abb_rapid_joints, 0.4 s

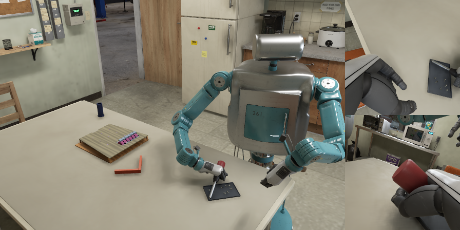R joints 21 42 -30 95 101 -72 -54, 356 -158 8, -35 38 -85, 30 91 28, 0, tips 35 65 102, 20 39 66, 5 39 65. L joints 65 13 -37 75 70 -99 34, 510 35 178, -66 -34 -68, -74 44 50, 14, tips 15 -26 124, 15 -68 125, 7 -44 74. Torso joints 267. Base. Camera 1507 30 899, -84 -32 -43, -34 94 -3
T_ROB_R: MoveAbsJ [20.8,41.9,-29.6,95.4,101.1,-71.7,-53.6], vmax, fine, tool0;
T_ROB_R: g_MoveTo 0.0;
T_ROB_R: Set_thumb [34.6,65.3,101.8];
T_ROB_R: Set_index [20.1,38.8,66.4];
T_ROB_R: Set_middle [4.8,38.7,65.4];
T_ROB_L: MoveAbsJ [64.7,12.5,-36.6,75.2,69.9,-98.7,34.4], vmax, fine, tool0;
T_ROB_L: g_MoveTo 14.4;
T_ROB_L: Set_thumb [15.0,-26.2,124.3];
T_ROB_L: Set_index [15.1,-67.7,124.9];
T_ROB_L: Set_middle [6.5,-43.6,74.0];
Set_torso [267.4];
Set_base [0.0,0.0,0.0];

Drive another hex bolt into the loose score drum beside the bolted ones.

T_ROB_R: MoveAbsJ [21.0,42.1,-29.5,95.6,101.3,-71.9,-53.2], vmax, fine, tool0;
T_ROB_R: Set_thumb [34.3,68.0,100.1];
T_ROB_R: Set_index [21.6,46.9,57.3];
T_ROB_R: Set_middle [5.9,46.7,57.5];
T_ROB_L: MoveAbsJ [64.7,12.5,-36.6,75.3,69.9,-98.7,34.4], vmax, fine, tool0;
T_ROB_L: g_MoveTo 14.2;
T_ROB_L: Set_thumb [15.2,-26.7,124.3];
T_ROB_L: Set_index [15.1,-67.6,124.9];
T_ROB_L: Set_middle [6.5,-43.6,74.1];
Set_base [-0.1,-0.2,0.0];
